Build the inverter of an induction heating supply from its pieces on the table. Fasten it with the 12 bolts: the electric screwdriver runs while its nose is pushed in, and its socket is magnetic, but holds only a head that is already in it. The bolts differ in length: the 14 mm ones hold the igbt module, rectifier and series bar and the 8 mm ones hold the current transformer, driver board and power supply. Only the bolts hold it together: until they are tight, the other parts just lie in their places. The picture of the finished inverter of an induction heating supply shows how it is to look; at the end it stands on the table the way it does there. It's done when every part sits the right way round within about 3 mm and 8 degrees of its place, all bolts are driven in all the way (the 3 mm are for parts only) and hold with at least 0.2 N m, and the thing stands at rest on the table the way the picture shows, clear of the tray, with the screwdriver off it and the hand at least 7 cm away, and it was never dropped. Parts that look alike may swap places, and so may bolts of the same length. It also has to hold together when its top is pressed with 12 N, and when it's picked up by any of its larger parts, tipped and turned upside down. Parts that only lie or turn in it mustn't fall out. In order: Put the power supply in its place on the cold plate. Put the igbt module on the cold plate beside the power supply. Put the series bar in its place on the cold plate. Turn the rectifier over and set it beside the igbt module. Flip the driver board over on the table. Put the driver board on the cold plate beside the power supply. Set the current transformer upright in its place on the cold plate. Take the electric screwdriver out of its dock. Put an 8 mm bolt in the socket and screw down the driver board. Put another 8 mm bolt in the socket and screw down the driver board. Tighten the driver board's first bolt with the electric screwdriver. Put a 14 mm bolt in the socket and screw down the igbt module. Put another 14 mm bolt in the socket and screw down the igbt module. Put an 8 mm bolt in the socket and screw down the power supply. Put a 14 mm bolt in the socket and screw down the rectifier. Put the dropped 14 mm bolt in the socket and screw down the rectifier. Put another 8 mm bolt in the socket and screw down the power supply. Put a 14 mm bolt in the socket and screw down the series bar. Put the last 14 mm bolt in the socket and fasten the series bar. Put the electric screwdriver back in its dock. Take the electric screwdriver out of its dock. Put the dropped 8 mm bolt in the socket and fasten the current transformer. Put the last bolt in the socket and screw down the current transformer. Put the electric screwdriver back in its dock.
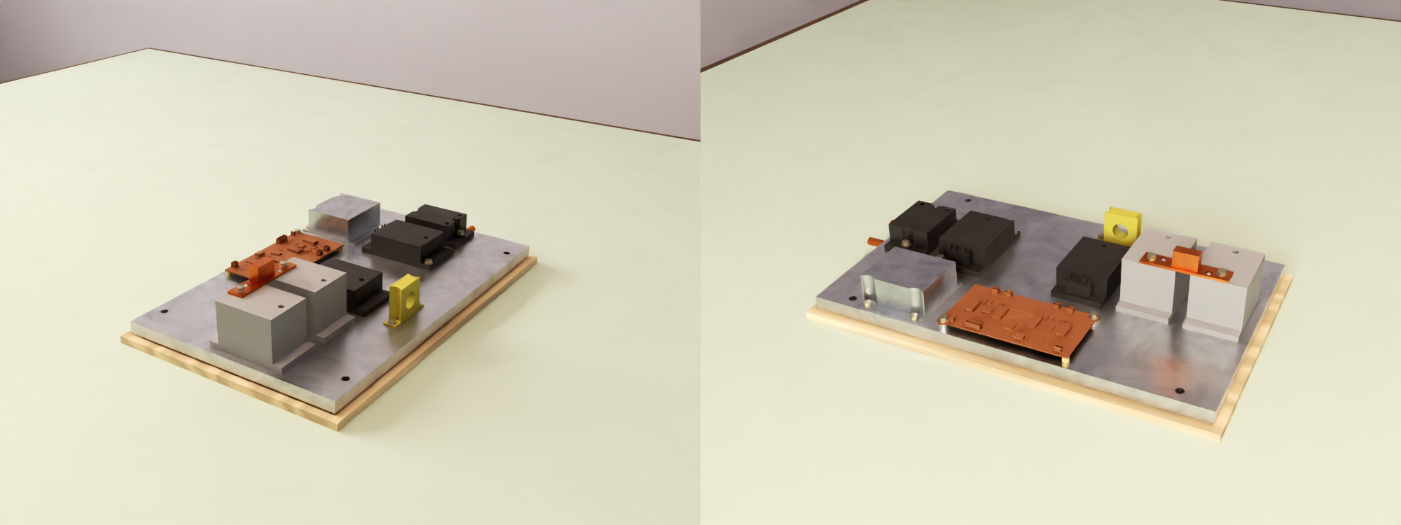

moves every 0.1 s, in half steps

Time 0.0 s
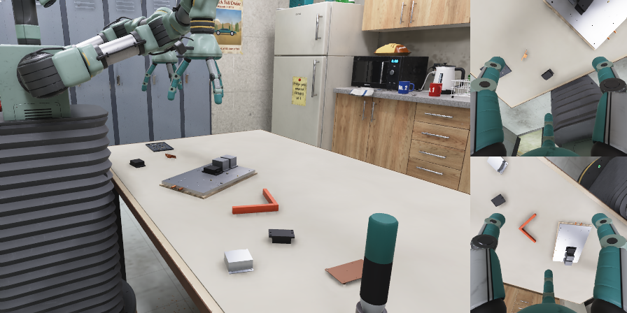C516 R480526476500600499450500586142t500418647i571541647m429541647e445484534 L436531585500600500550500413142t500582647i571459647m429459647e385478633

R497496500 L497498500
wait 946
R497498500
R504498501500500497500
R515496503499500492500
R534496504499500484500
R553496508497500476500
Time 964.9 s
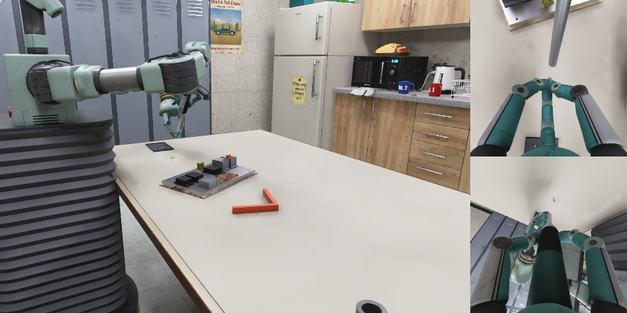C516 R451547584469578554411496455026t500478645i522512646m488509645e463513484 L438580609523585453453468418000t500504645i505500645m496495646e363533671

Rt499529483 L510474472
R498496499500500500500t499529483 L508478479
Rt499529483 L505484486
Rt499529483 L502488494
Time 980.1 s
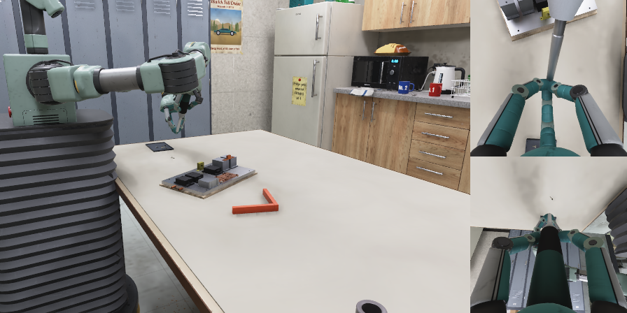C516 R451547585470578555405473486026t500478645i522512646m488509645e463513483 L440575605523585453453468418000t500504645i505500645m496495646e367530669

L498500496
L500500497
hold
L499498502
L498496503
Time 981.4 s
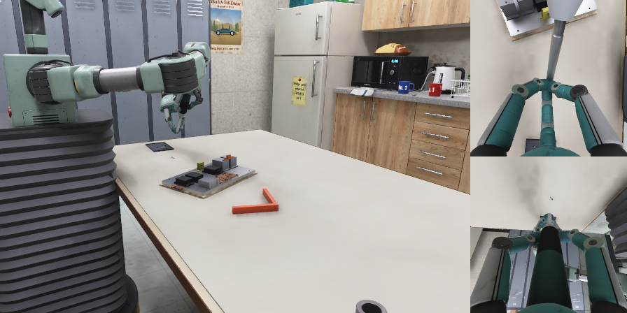C516 R451547585470578555405473486026t500478645i522512646m488509645e463513483 L440575604523585453453468418000t500504645i505500645m496495646e367531669

hold
hold
L497498500
L496502502
L494508505
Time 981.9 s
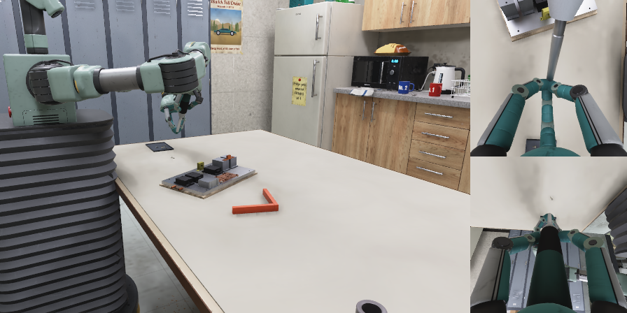C516 R451547585470578555405473486026t500478645i522512646m488509645e463513483 L440575605523585453453468418000t500504645i505500645m496495646e367531669

L491512509
L487520518
L483524527
L479528534
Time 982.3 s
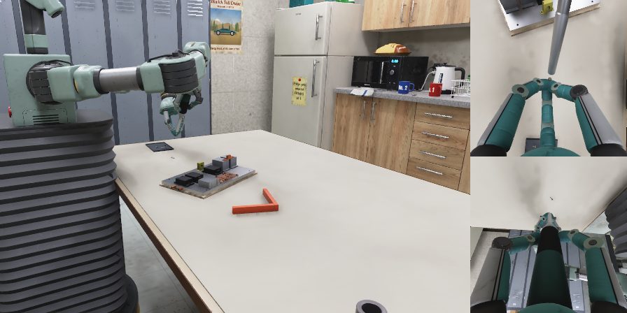C516 R451547585470578555405473486026t500478645i522512646m488509645e463513483 L439579608523585454453468418000t500504645i505500645m497495646e365532670

L476530537
L481524531
hold
hold
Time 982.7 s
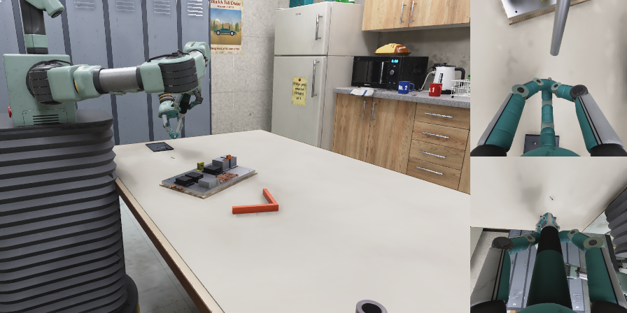C516 R451547585470578555405473486026t500478645i522512646m488509645e463513483 L436582612523585453453468418000t500504645i505500645m497495646e360534672

hold
hold
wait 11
Rm529480475
hold
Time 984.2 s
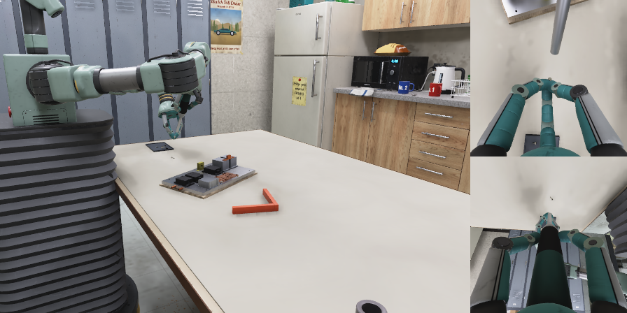C516 R451547585470578555405473486026t500478645i522512646m488509645e463513483 L436583612523585453453468418000t500504645i505500645m497495646e360534672

hold
Rm530481475
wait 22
Ri463477471
hold
hold
hold
hold
hold
hold
hold
hold
L501494496500498500500
L504488488497498500500
L508480479
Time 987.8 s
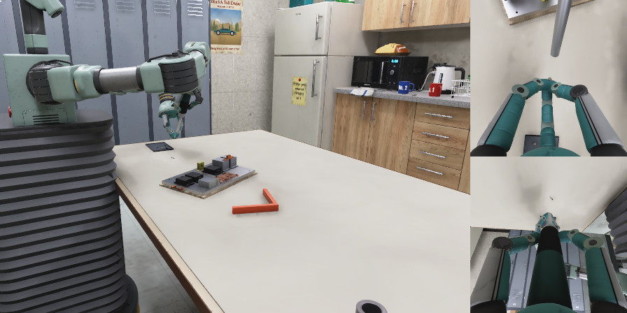C516 R451547585470578555405473486026t500478645i522512646m488509645e463513483 L437582611523585453453467418000t500504645i505500645m497495646e360534672

L511476474494498501500
L512474472
L511474471494496501500
L509476477
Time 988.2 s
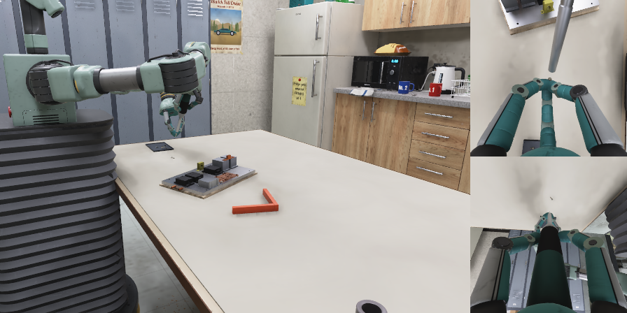C516 R451547585470578555405473486026t500478645i522512646m488509645e463513483 L439578607523584451455465418000t500504645i505500645m497495646e363533670

L505480482497498500500
L502484490
hold
L500492497
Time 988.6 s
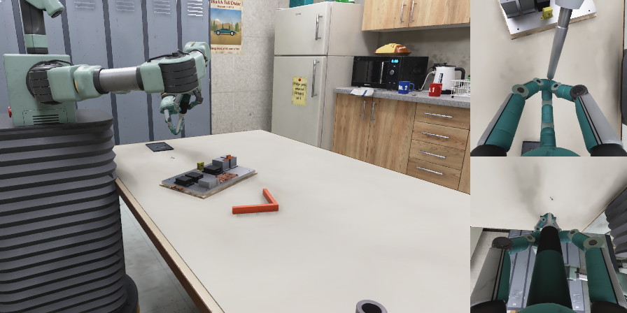C516 R451547585470578555405473486026t500478645i522512646m488509645e463513483 L440576605524584451455464418000t500504645i505500645m497495646e365533670

hold
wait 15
L497496498
L498494496
hold
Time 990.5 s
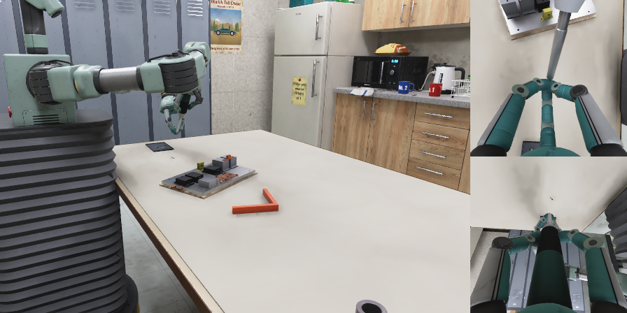C516 R451547585470578555405473486026t500478645i522512646m488509645e463513483 L440576605524584451455464418000t500504645i505500645m497495646e365532669

L500494497
hold
L499496502
hold
L497496500
L496496499
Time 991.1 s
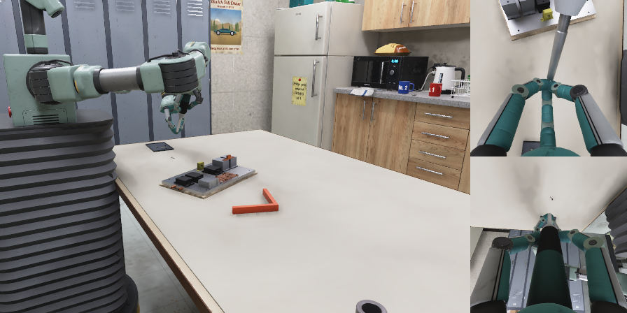C516 R451547585470578555405473486026t500478645i522512646m488509645e463513483 L440575605523584451455464418000t500504645i505500645m497495646e365532669

L495498497
hold
L498498496
L500498497
